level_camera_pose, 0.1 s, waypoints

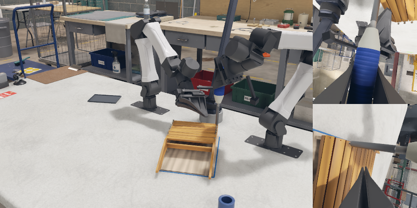R 176 511 1127, 19 51 -84, 27 -85 -46, 3. L 218 396 1119, -55 49 68, -78 -2 -62, 37. Camera 618, -1 38 92, 100 2 0
R544628532519551416527415454003 L555599530445549568422498438037

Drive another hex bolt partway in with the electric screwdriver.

R544628532519551416527415454002 L555599530444549567423499436027
